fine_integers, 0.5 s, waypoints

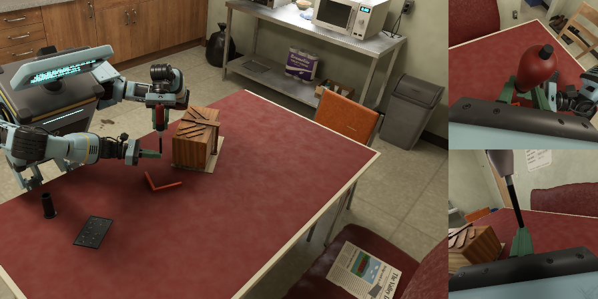R 516 192 229, 68 73 -11, 73 -68 0, 0. L 522 201 365, 53 -48 -70, -68 -73 -1, 33. Base. Camera 1482 -586 1174, -51 63 -59, 73 68 8
51567,19194,22932,-18495,-8012,-16493,0,52169,20065,36499,24851,-9775,10422,3255,0,0,0

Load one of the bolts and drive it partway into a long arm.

51448,19210,22293,-18388,-8015,-16537,0,52147,19982,36136,24837,-9802,10337,2262,1,0,0
